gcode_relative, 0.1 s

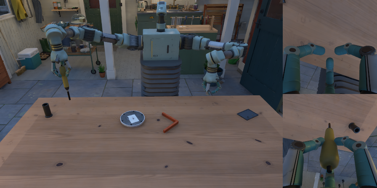R 487 -615 1067, 0 0 -100, -26 -97 0, 25, tips 0 -21 146, 18 10 145, -18 10 146. L 448 287 901, 8 4 -100, 82 -57 4, 24, tips 0 20 132, 17 -10 132, -17 -10 133. Base. Camera 1531 -145 1545, -86 -1 -51, 0 100 -1

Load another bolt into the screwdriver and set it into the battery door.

T1 G91 G1 X0.0 Y0.9 Z0.4 A0.0 B0.0 C0.0 S10.3
T1 M100 (thumb) 0.0 0.9 0.0
T2 G91 G1 X0.0 Y0.7 Z-0.3 A0.0 B0.0 C0.0 S23.8
